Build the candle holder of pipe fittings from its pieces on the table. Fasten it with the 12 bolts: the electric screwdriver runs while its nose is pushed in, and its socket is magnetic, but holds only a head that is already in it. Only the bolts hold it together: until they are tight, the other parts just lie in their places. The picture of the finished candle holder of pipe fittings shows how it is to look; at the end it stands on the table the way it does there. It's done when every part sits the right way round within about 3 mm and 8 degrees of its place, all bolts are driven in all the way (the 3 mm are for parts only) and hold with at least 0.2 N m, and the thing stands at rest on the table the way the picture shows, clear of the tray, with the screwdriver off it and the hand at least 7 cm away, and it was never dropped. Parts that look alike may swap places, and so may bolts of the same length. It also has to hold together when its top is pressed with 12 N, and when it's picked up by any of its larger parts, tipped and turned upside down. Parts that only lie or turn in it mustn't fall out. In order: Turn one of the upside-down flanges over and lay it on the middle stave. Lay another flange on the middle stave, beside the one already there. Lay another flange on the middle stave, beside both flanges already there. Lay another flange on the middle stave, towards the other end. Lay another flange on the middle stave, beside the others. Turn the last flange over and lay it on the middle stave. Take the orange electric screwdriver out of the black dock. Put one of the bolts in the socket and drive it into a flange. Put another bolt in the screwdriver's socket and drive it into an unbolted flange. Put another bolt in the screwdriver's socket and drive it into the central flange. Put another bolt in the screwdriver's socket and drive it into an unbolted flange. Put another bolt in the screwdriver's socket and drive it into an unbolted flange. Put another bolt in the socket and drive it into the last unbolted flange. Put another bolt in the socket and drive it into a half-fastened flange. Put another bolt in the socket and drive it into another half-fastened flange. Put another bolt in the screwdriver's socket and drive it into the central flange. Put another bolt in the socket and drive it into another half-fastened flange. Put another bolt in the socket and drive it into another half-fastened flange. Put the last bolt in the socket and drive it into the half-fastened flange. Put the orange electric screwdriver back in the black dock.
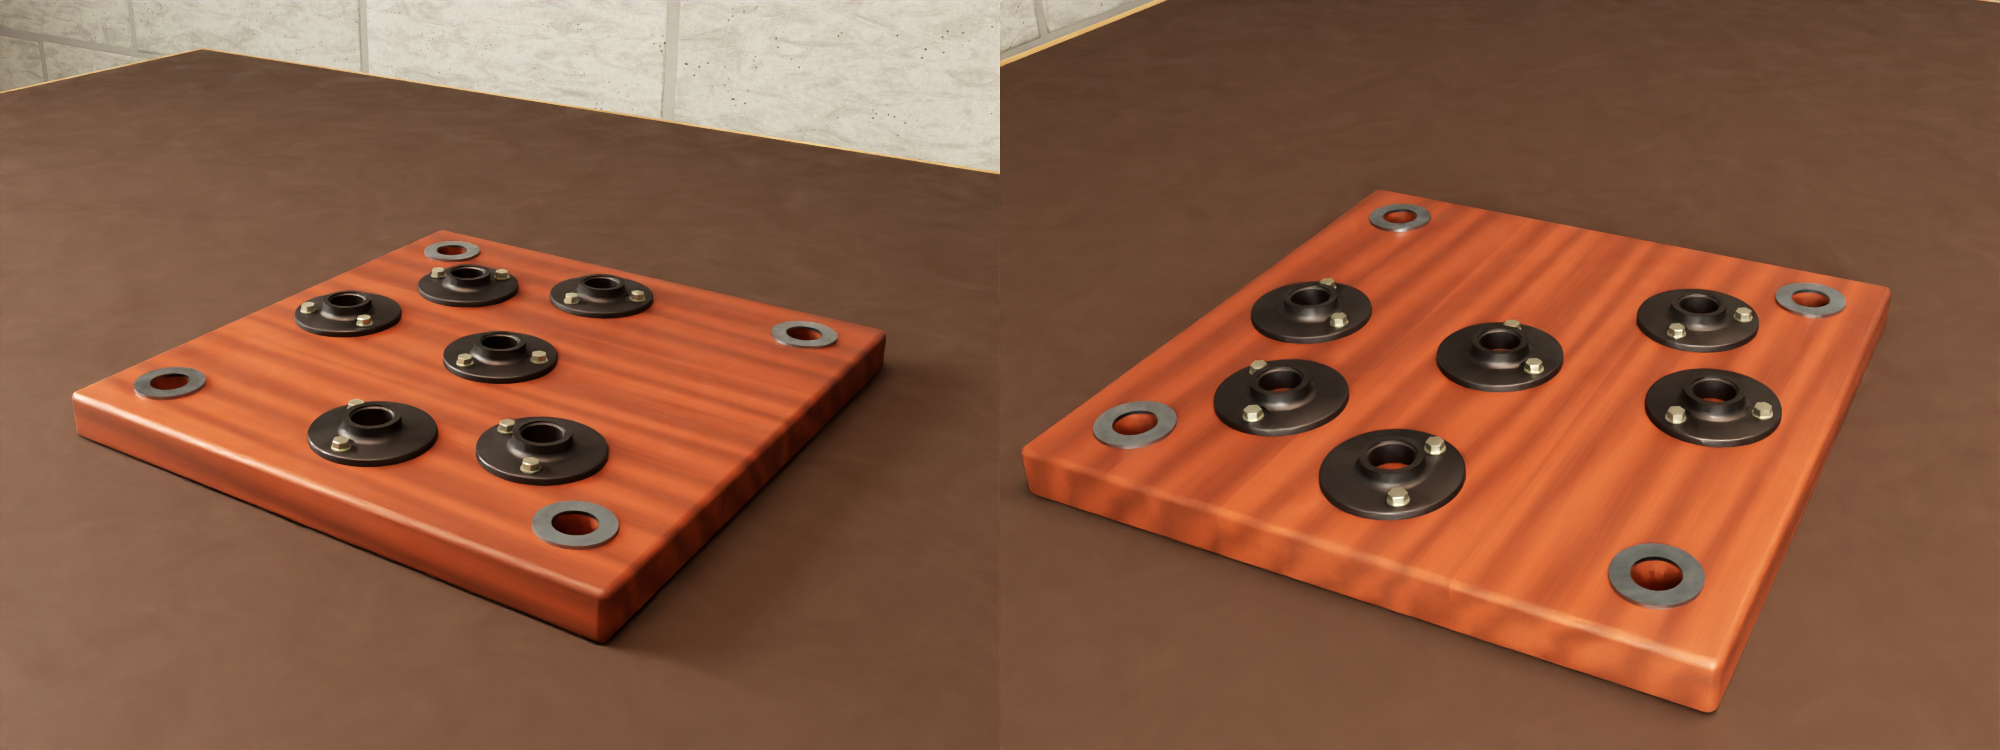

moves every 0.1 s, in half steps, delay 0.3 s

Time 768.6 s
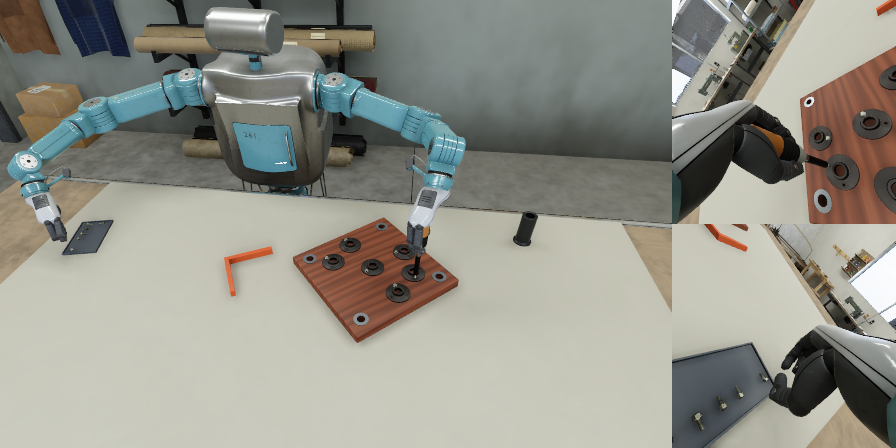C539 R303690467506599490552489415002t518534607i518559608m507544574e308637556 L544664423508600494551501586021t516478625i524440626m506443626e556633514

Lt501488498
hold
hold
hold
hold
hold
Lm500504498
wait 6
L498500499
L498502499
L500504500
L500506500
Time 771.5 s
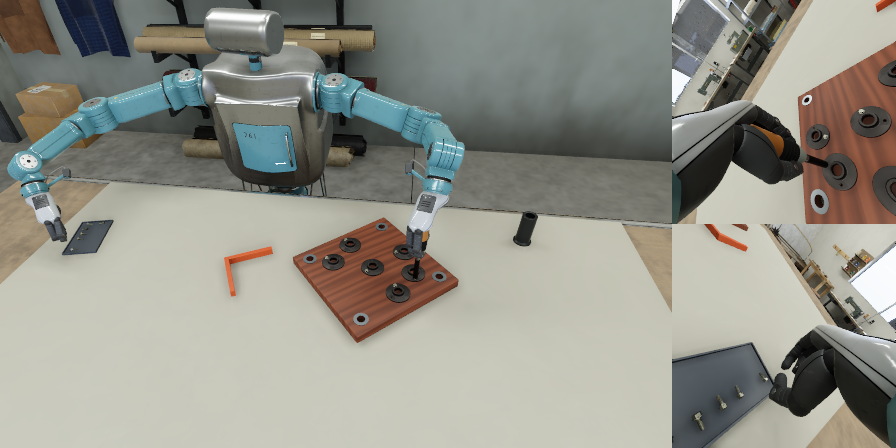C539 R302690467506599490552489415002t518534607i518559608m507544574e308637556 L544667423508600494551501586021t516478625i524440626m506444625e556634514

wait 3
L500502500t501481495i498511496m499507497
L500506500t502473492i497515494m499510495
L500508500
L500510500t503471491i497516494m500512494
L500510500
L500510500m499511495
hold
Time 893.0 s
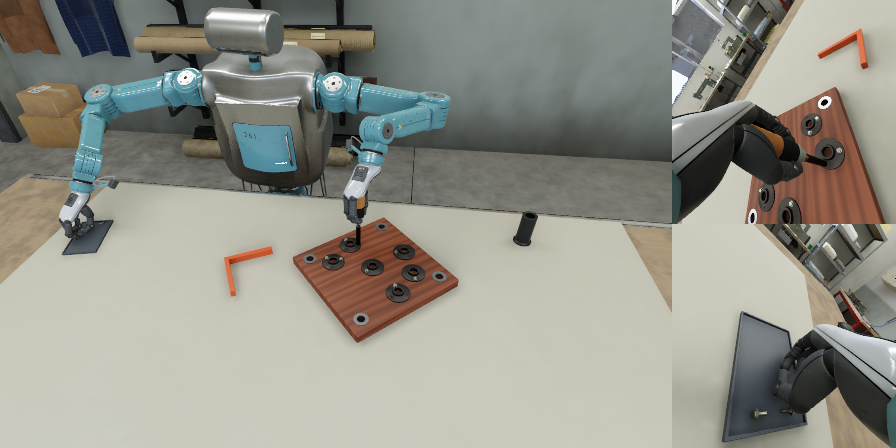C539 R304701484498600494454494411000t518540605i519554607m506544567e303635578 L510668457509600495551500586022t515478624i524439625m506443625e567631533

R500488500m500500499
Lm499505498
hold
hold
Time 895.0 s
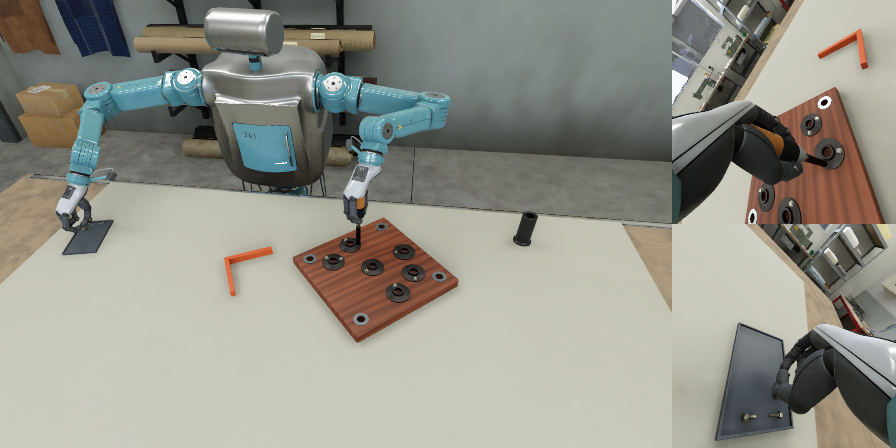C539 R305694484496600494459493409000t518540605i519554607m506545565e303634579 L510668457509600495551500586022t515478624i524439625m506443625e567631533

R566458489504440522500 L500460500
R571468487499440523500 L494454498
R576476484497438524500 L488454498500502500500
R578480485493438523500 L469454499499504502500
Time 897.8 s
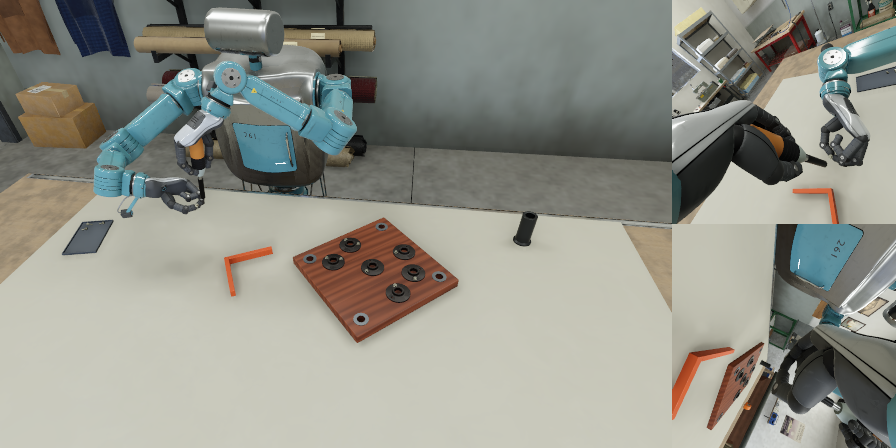C539 R408660459579538452552499585000t518540605i519554607m506545565e334650526 L415628456491600503571504570022t515478624i524439625m506443625e495621485

hold
hold
hold
hold
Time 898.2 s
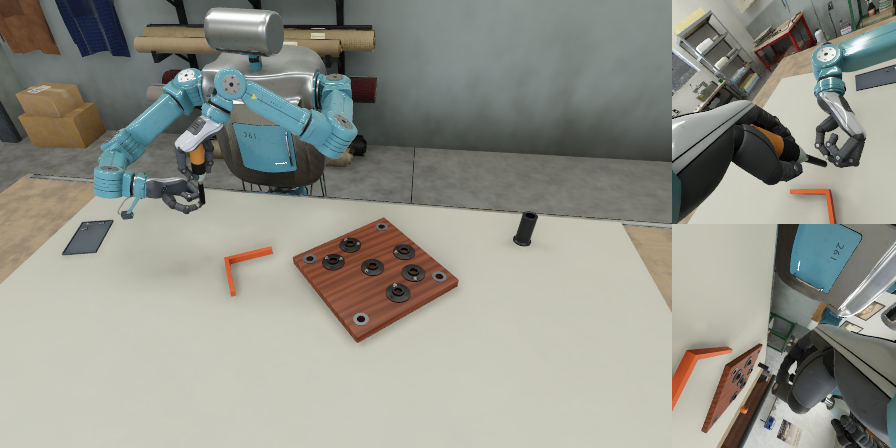C539 R408660459580537453551500586000t518540605i519554607m506545565e335650524 L414631457491600503571504570022t515478624i524439625m506443625e496624485

hold
Lm500504499
hold
hold
Lt502489498
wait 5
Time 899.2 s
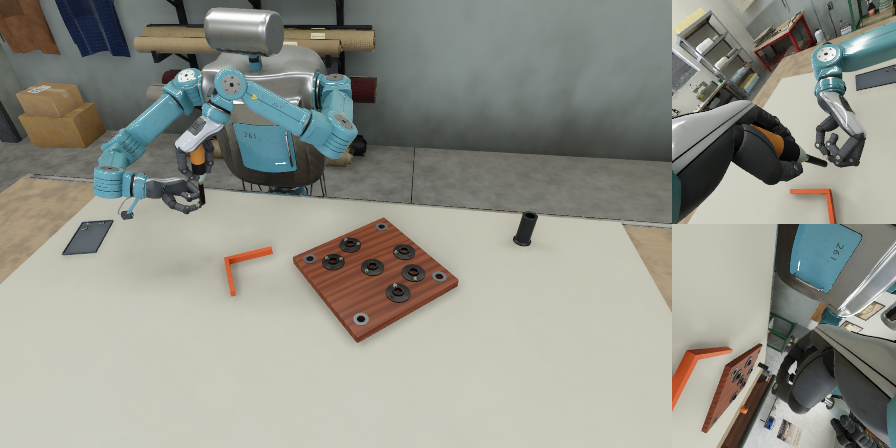C539 R408660459580537453551500586000t518540605i519554607m506545565e335650524 L415631456491600503571504570022t515478624i524439625m506443626e496624485

Lt501489498
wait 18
Lt500489498
hold
hold
Lt501489498m500504498
hold
hold
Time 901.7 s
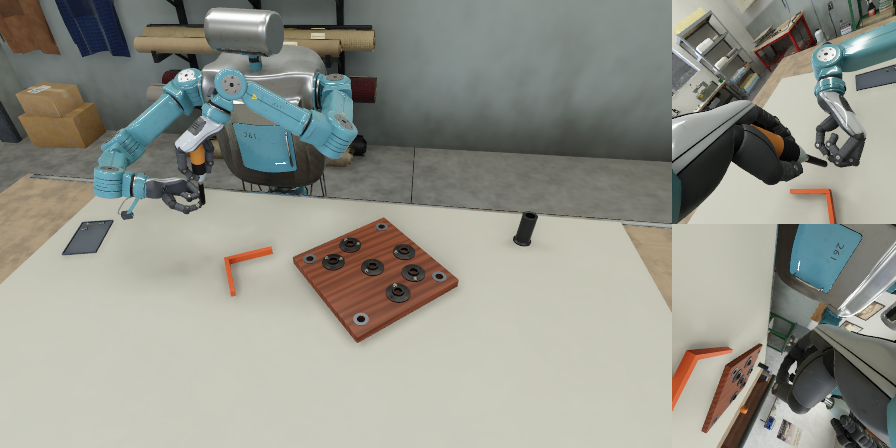C539 R408660459580537453551500586000t518540605i519554607m506545565e335650524 L415631456491600503571504570022t515478624i524439625m506443626e496624485

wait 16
Lt502489498
hold
hold
hold
hold
hold
hold
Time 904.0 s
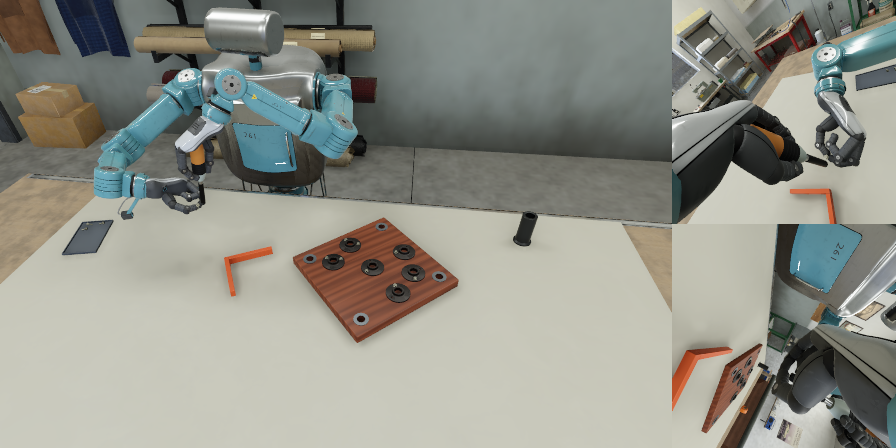C539 R408660459580537453551500586000t518540605i519554607m506545565e335650524 L415631456491600503571504570022t515478624i524439625m506443625e496624485

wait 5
Lt501489498
L500498500499504497500
L496496501494514498500
L494496500492522498500
L494498500492524498500
L495498503494520498500
hold
L500498500500504500500
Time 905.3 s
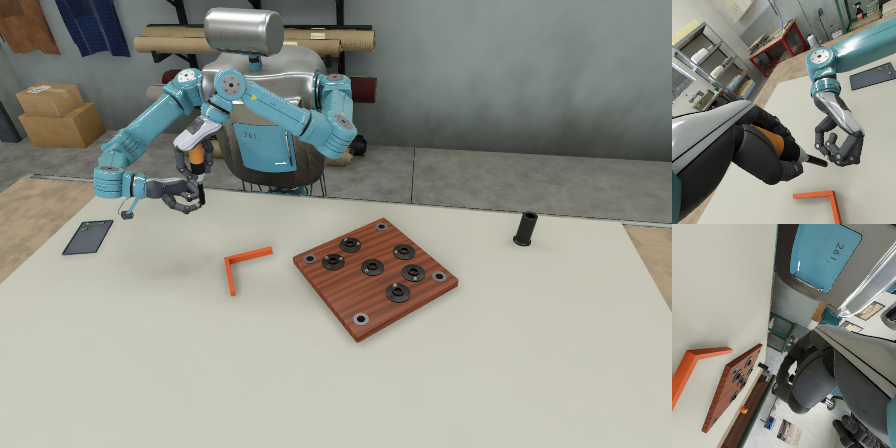C539 R408660459580537453551500586000t518540605i519554607m506545565e335650524 L414631456492600501577505564022t515478624i524439625m506443625e495624485

hold
hold
hold
hold
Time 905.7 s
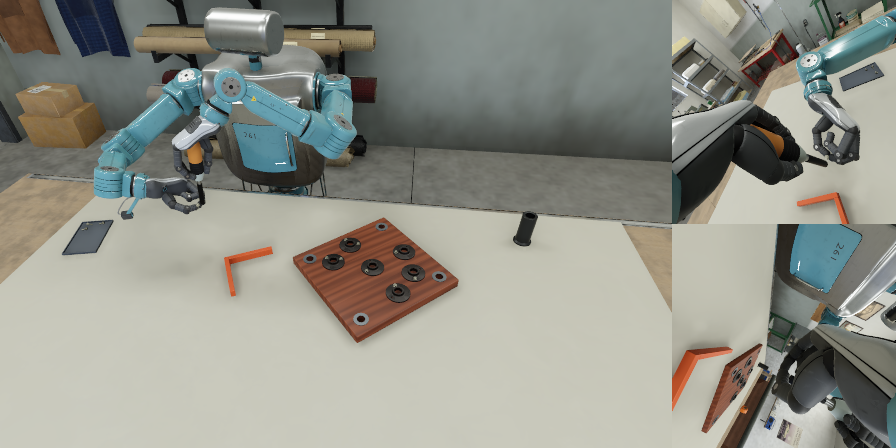C539 R408660459580537453551500586000t518540605i519554607m506545565e335650524 L413631456493600499583506556022t515478624i524439625m506443625e495624485

hold
hold
Lt500488498
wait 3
Lt501489498
hold
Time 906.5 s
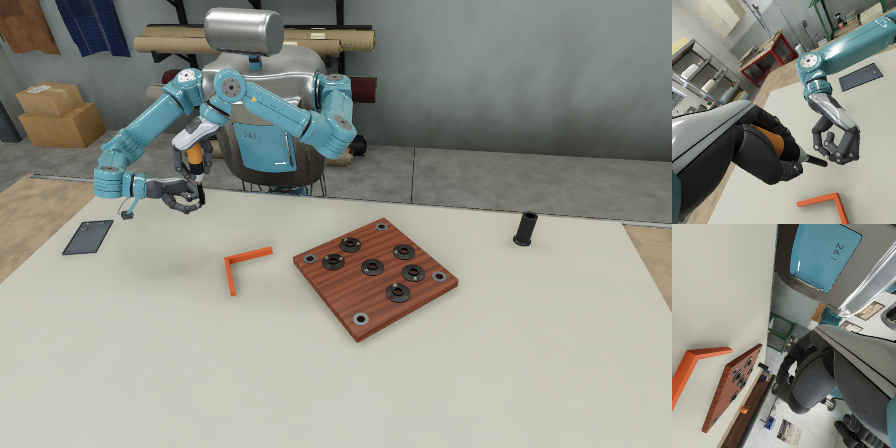C539 R408660459580537453551500586000t518540605i519554607m506545565e335650524 L413631456493600499583506556022t515478624i524439625m506443626e495624485

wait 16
Lt502489498
hold
hold
hold
hold
hold
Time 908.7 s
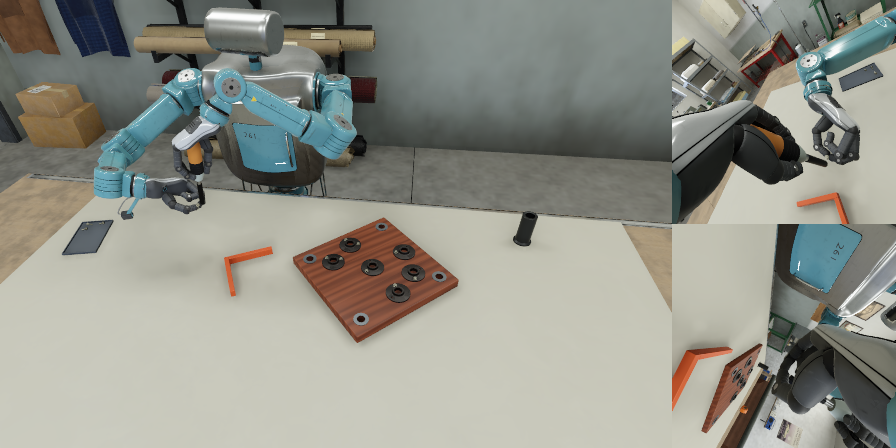C539 R408660459580537453551500586000t518540605i519554607m506545565e335650524 L413631456493600499583506556022t515478624i524439625m506443626e495624485

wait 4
L497498501
L494498500
L487498500
L484500503
L486500504
L492500500
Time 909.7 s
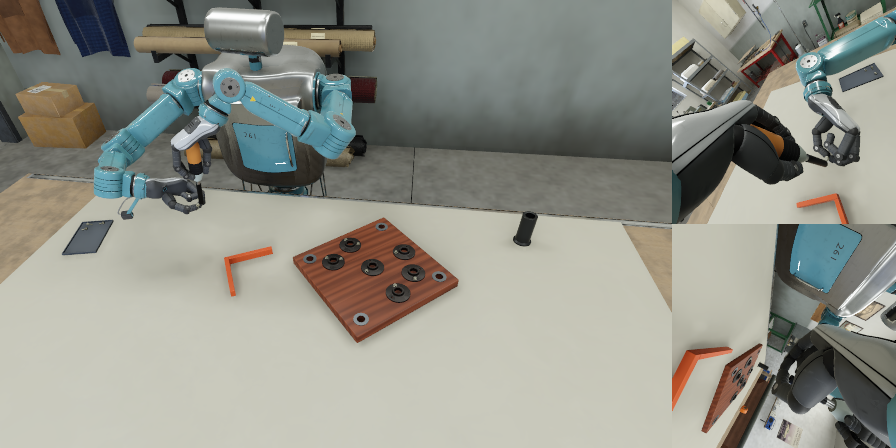C539 R408660459580537453551500586000t518540605i519554607m506545565e335650524 L412631456493600499583506556022t515478624i524439625m506443626e494624485

L496500499t501488497
L500500500
hold
hold
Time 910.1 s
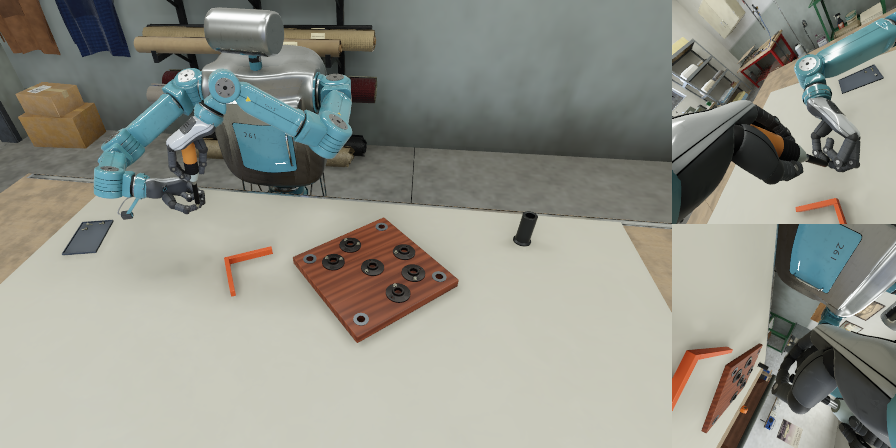C539 R408660459580537453551500586000t518540605i519554607m506545565e335650524 L410631457493600499583506556022t515478624i524439625m506443626e492624485

hold
Lt500489498
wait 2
Li499506499
hold
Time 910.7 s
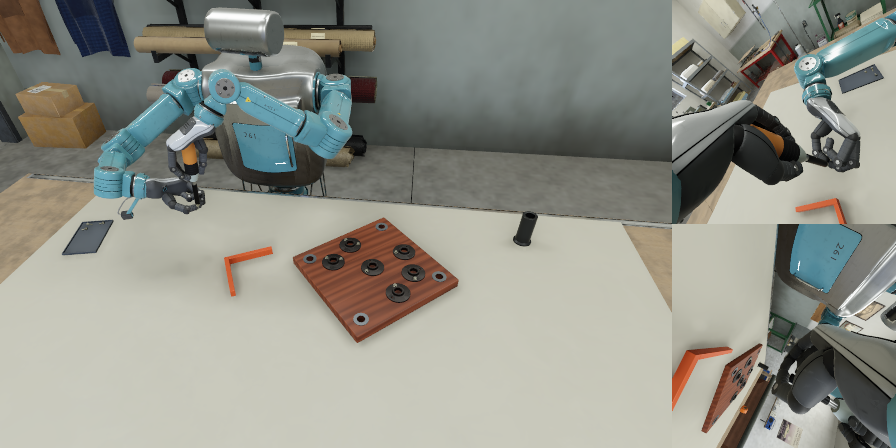C539 R408660459580537453551500586000t518540605i519554607m506545565e335650524 L410631457493600499583506556022t515478624i524439625m506443625e492624485

L500500500t501488498
L500502500
L499504502
Li499506498
L499502502
hold
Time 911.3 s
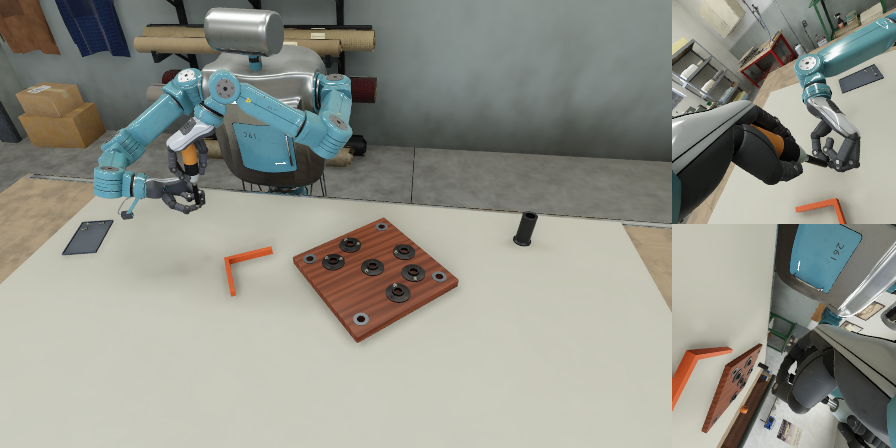C539 R408660459580537453551500586000t518540605i519554607m506545565e335650524 L410632457493600499583506556022t515478624i524439626m506443626e492624485

L498500499
hold
hold
L500500500
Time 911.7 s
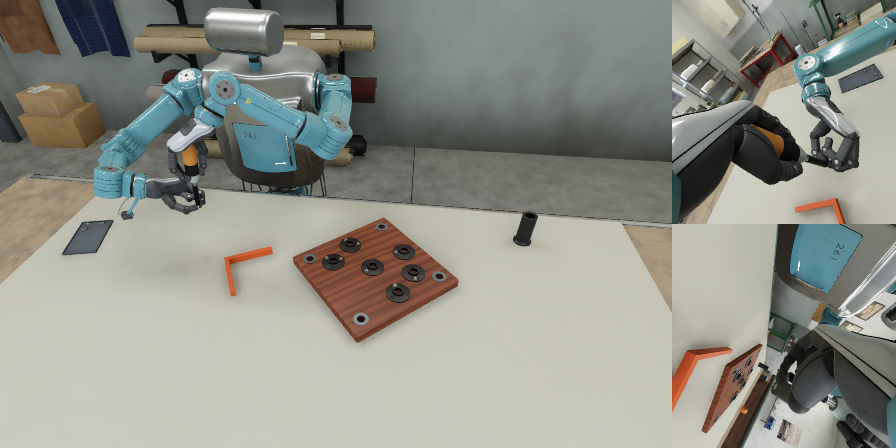C539 R408660459580537453551500586000t518540605i519554607m506545565e335650524 L410632457493600499583506556022t515478624i524440626m506443625e492625485

Lt502488498
L502500501
hold
L499502502
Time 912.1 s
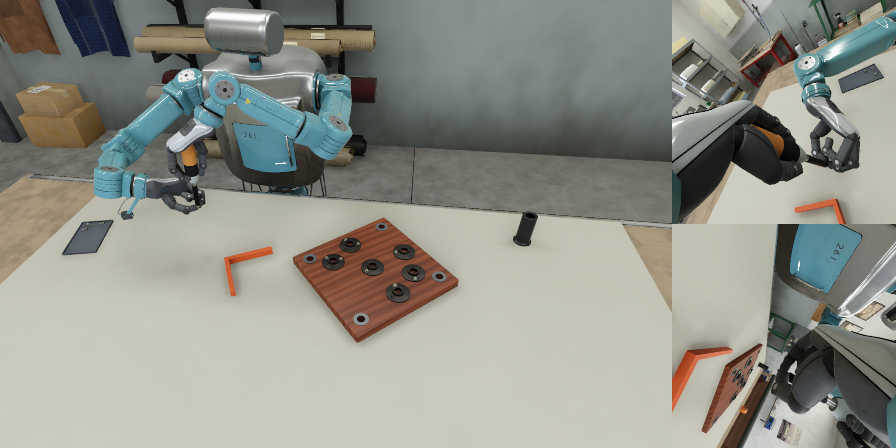C539 R408660459580537453551500586000t518540605i519554607m506545565e335650524 L410632457493600499583506556022t515478624i524440626m506443625e492625485

hold
L500500500
L500494500
L500488500
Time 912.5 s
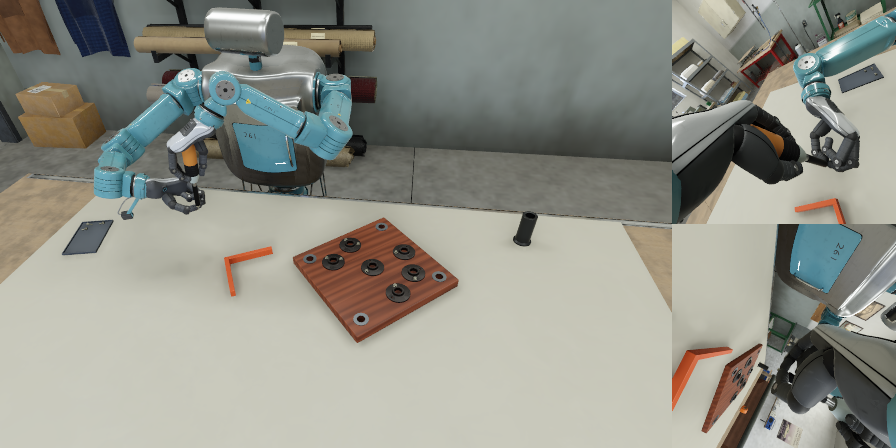C539 R408660459580537453551500586000t519540605i519554607m506545565e335650524 L410633457493600499583506556022t515478624i524439626m506443625e492625485

L504482499
L511480497
L516482497
L516488497
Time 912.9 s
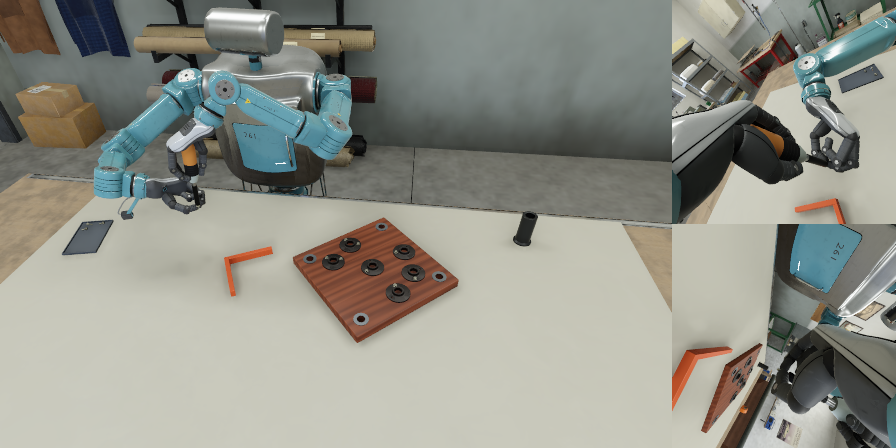C539 R408660459580537453551500586000t518540605i519554607m506545565e335650524 L410632457493600499583506556022t515478624i524439626m506443626e492624485

L513494498
hold
L502498501
hold
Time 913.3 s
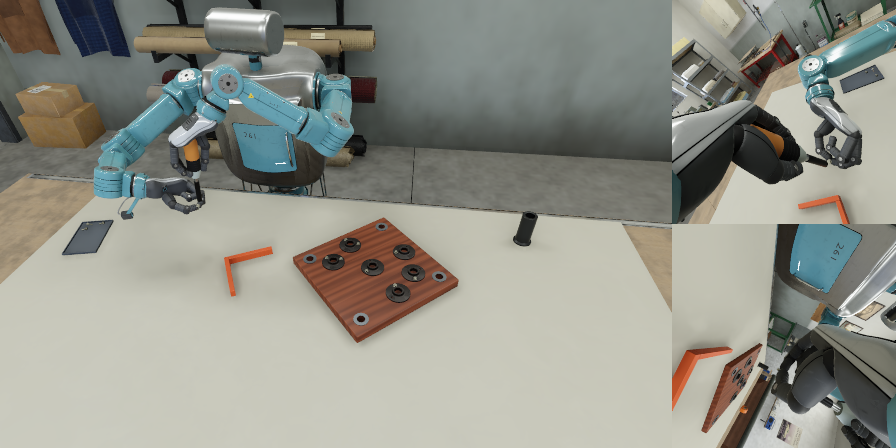C539 R408660459580537453551500586000t518540605i519554607m506545565e335650524 L412629456493600499583506556022t515478624i524439626m506443626e494623485

hold
Lm500503499
hold
hold
Lm500504498
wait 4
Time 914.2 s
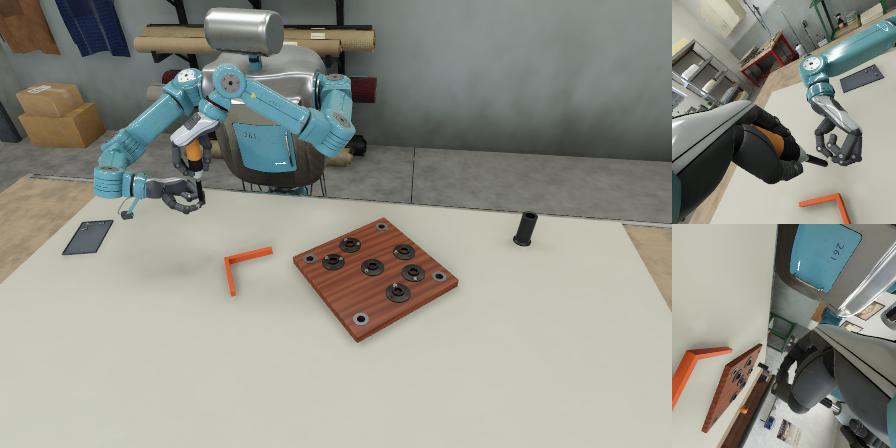C539 R408660459580537453551500586000t518540605i519554607m506545565e335650524 L413629456493600499583506556022t515478624i524439626m506443626e494623485

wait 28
L496500501
L493504502
L489508503
L489510503
L487512502
L491508503
L496504501
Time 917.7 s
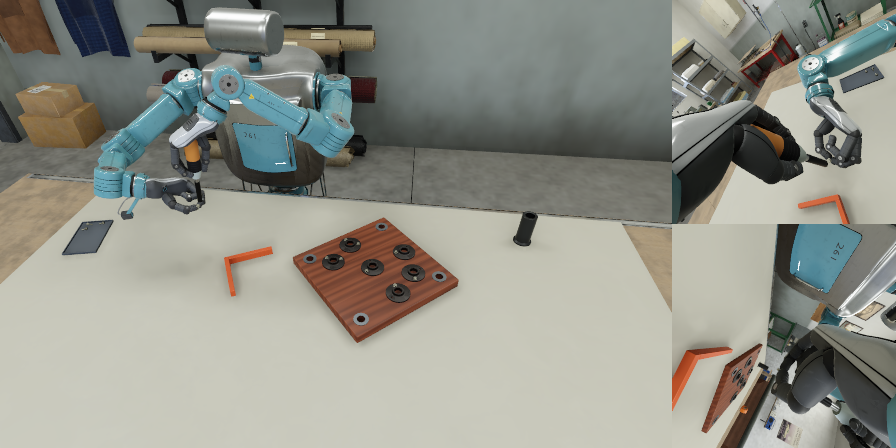C539 R408660459580537453551500586000t518540605i519554607m506545565e335650524 L412630456493600499583506556022t515478624i524439626m506443626e493623485

hold
hold
hold
hold
